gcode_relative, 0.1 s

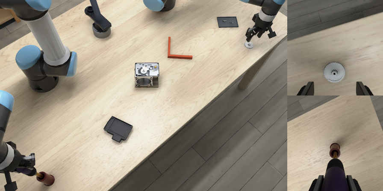R 509 -668 269, 0 1 -100, -42 -91 0, 35. L 616 557 77, 0 0 -100, -28 -96 0, 64. Camera 916 -481 1163, -34 30 -89, 66 75 0

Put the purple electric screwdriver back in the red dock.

T1 G91 G1 X-0.3 Y-0.5 Z-10.7 A0.2 B-0.2 C0.0 S22.8
